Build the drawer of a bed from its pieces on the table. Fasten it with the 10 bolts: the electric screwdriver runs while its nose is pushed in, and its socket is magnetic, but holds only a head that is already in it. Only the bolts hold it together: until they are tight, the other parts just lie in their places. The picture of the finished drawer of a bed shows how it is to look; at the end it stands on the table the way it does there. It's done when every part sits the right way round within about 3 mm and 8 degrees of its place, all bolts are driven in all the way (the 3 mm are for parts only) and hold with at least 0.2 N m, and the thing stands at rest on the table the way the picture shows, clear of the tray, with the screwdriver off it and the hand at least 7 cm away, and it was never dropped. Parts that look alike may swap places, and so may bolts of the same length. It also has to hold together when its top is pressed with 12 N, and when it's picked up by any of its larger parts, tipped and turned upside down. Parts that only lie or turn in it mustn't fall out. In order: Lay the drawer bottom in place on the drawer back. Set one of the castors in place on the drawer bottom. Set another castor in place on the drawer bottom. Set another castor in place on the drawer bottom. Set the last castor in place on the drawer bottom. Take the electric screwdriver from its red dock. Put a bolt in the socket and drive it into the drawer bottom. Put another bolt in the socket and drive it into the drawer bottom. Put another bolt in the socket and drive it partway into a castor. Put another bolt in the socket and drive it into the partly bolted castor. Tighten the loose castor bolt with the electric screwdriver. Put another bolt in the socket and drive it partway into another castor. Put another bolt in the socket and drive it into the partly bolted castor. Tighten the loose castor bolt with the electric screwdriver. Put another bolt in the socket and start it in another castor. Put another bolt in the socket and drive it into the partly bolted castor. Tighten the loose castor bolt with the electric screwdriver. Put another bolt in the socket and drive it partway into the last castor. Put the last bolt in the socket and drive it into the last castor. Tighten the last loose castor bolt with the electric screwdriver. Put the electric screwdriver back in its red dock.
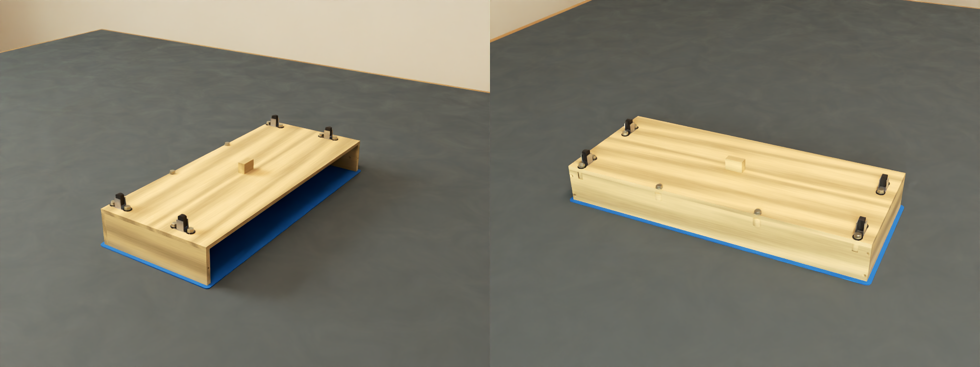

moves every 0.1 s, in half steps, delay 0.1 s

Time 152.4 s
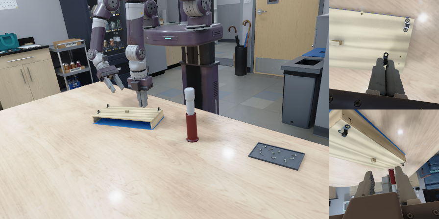C522 R434591545549569446574500567040e431489597 L469599502500600504590502457006e483474513

L517528477495492502500
L512520488
L507510494
hold
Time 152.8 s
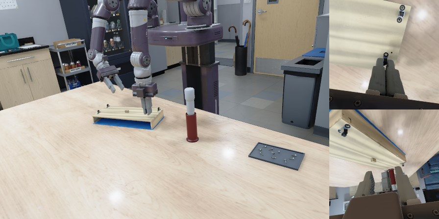C522 R434591545549569446574500567040e431489597 L472605498500600501592500461006e484480509

L502500501
hold
L502498501
hold
hold
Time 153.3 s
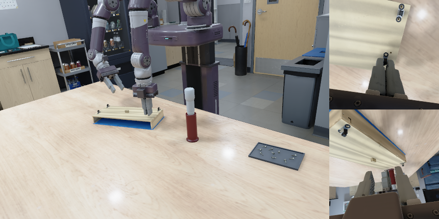C522 R434591545549569446574500567040e431489597 L472606497500600500592500461006e484480509

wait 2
L504500502
L506502501
L508506502
L511506501
L511506501
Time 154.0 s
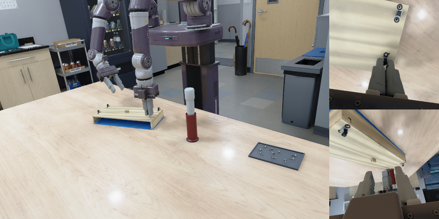C522 R434591545549569446574500567040e431489597 L473607497500600500592500461006e484481508

L509506500
L503504499498500499500
L501502498
L500502500
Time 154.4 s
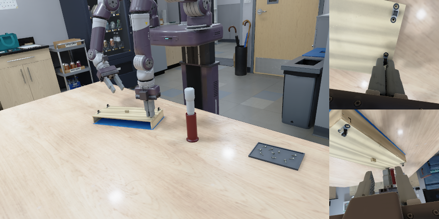C522 R435591545549569446574500567040e431489597 L474608497500600500592500461006e485482507

L500502500
L501504498
L502498501
hold
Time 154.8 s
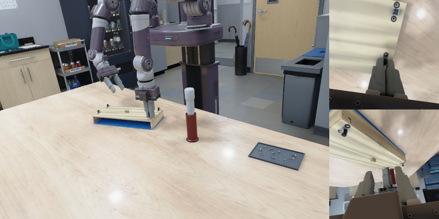C522 R435591545549569446574500567040e431489597 L474609497500600500592500461006e484483507

hold
hold
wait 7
L500498500
hold
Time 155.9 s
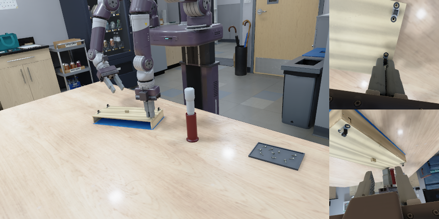C522 R434591545549569446574500567040e431489597 L474609497500600500592500461006e485483507

L500498500
L500496500
hold
L502498501
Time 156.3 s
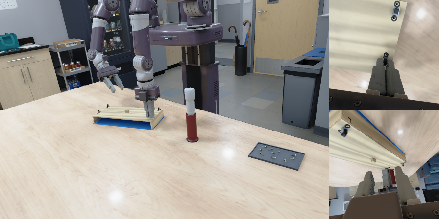C522 R434591545549569446574500567040e431489597 L474608496500600500592500461006e485483507

hold
hold
hold
hold
hold
hold
hold
L502498501
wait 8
L502500501500500500508
hold
L502498501
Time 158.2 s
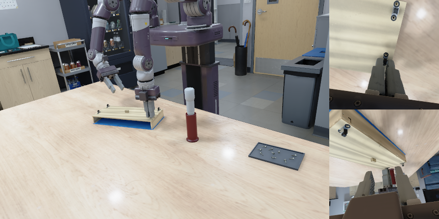C522 R434591545549569446574500567040e431489597 L474608496500600500592499461014e485483507

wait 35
L502496501
L502490501
L499480502
L499468502
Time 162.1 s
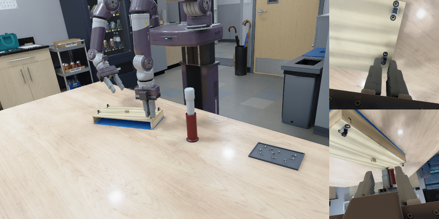C522 R434591545549569446574500567040e431489597 L474608496500600500592500461014e485482507

L500454500
L502438501
L502422501
L502414501
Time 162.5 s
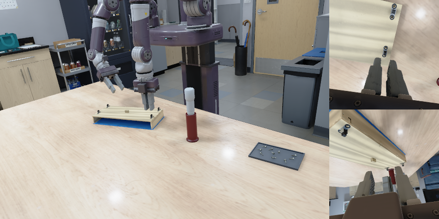C522 R434591545549569446574500567040e431489597 L474598496500600499592500461014e487473509

L501408503
L500402504
L498400504
L499410502
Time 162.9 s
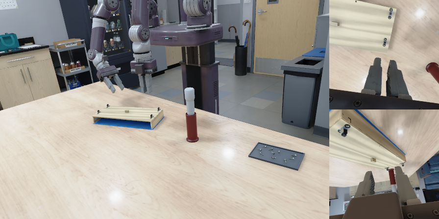C522 R434591545549569446574500567040e431489597 L474578496500600499592500461014e493456516

L502428501
L504450500
L504470500
hold
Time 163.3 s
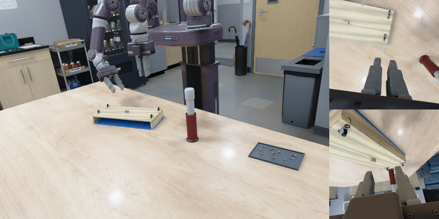C522 R435591545549569446574500567040e431489597 L474562496500600499592500461014e499445522

hold
L502498501
hold
hold
hold
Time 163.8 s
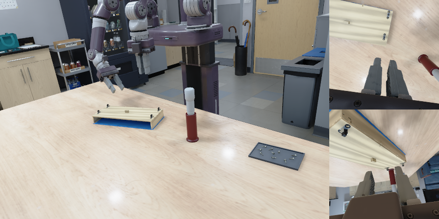C522 R434591545549569446574500567040e431489597 L474560496501600500592499461014e500444523

B500503500
B499512500
B497522500
B496532500
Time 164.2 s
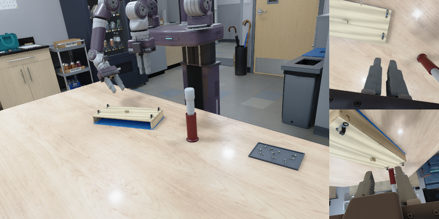C522 R436591543549568446574500567040e433489595 L476560495501600499592499461014e502444521

B495542500
B494550500
B494556500
B493561500
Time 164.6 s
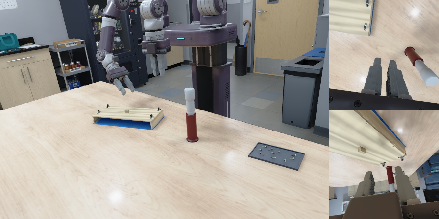C522 R452591530549569446574500567040e446489583 L492560481501600500592499461014e515444510

B492565500
B492566500
B493565500
B493564500
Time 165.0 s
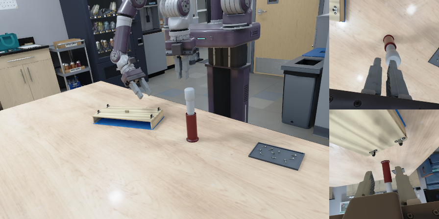C522 R473591511549569446574500567040e467489565 L513560462500600500592499461014e536444491

B493561501
B494555501
B494548500
B495540500
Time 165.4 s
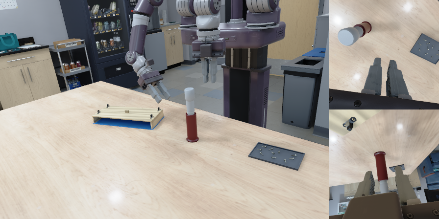C522 R493591493549569447574500568040e487489547 L533560445500600500592500461014e556444474

B497530500
B498520500
B499510500
hold
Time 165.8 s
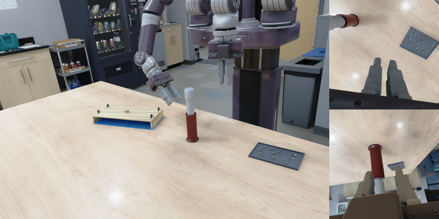C522 R502591486549569447574500568040e498489538 L542560437500600500592500461014e567444465

hold
hold
hold
hold
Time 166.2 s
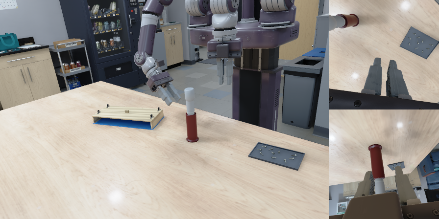C522 R501591486549569446574500567040e498489538 L541560438501600500592499461014e567444464

hold
hold
hold
hold
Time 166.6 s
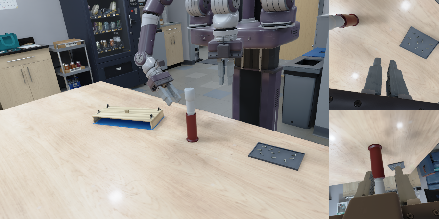C522 R502591486549569446574500568040e498489538 L542560437501600500592499461014e567444464

hold
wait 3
R502494501500500500526 L503504499500502500500
R503486499 L505512494500506500500
R504470497 L510526487500514500500
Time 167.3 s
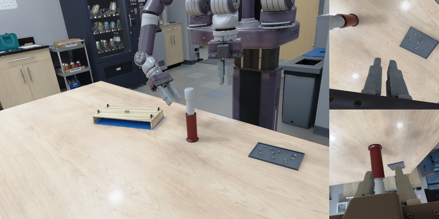C522 R502590486549569446574500567051e498489538 L542561437501600500592499461014e567444464

R505450494 L516542481500522500500
R508434493 L521554475500528500500
R507422490 L526566468500534500500
R506420487499498502500 L530566470500534500500
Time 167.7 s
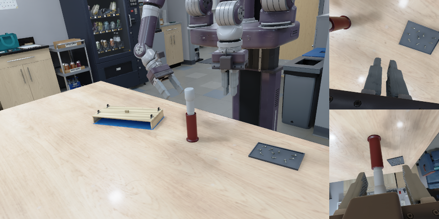C522 R503580485548569446574500567066e501480539 L545570433501600500585500447014e566451457

R508426488498494504500 L530560474499532502500
R510438487498486508500 L525546481499526502500
R514454484496476518500 L515530487497516501500
R513474482493464528500 L507516494497508501500
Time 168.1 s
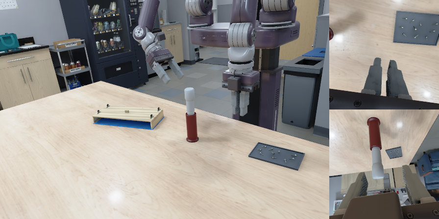C522 R504565482548571448571504570066e506468540 L550583427500600501570501429014e566461448

R512492484494454535500
R512500484494446537500 L502500501
R510502483493444539500
R510504483494446537500
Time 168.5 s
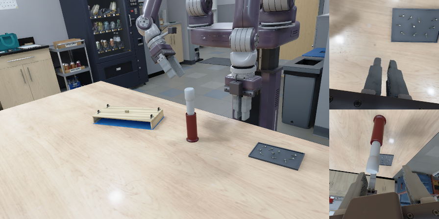C522 R507562477544580460541522589066e511465537 L551585426500600500567500426014e566463446

R512502484495448533500
R512502484496446531500
R512500484496442531500
R513500482496440531500
